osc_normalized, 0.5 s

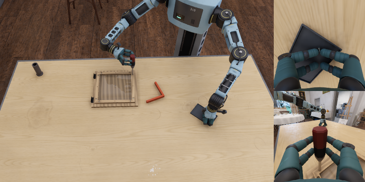R 535 -157 928, -6 99 -16, 100 6 0, 25, tips 19 -20 131, 19 22 131, -19 22 131, -19 -19 130. L 553 433 755, 0 0 -100, 89 45 0, 2, tips 19 9 109, 19 -10 109, -19 -9 109, -19 9 109. Base. Camera 1363 443 1995, -49 -33 -81, -57 82 1

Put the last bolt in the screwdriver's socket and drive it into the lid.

[0.000, 0.000, 0.000, 0.000, 0.000, 0.000, 0.81, 0.000, 0.000, 0.000, 0.000, 0.000, 0.000, 0.000, 0.000, 0.000, 0.000, 0.000, 0.000, 0.000, -0.002, 0.001, 0.000, 0.000, 0.000, 1.00, 0.000, -0.009, -0.013, 0.000, 0.018, -0.019, 0.000, 0.016, -0.018, 0.000, -0.016, -0.018, 0.000, 0.000, 0.000]
